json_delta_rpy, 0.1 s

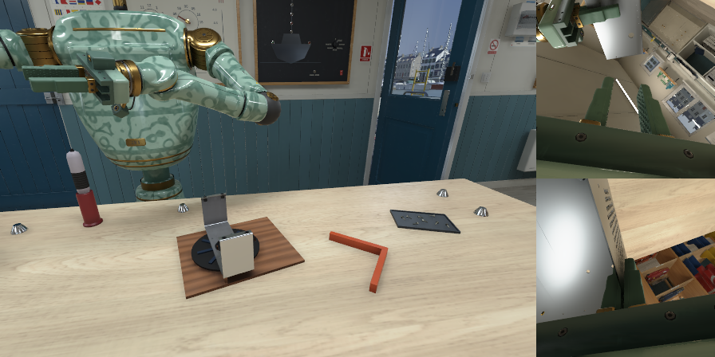R 568 -171 329, 48 44 -76, -30 90 32, 1. L 515 1 378, 64 -76 -1, 68 58 -45, 30. Base. Camera 1002 308 364, -93 13 -35, 15 99 -1

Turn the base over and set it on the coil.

{"right": {"position": {"x": 2.7, "y": 4.2, "z": 8.5}, "rotation": {"roll": 2.4, "pitch": 0.9, "yaw": -2.8}, "grip": 0.00}}
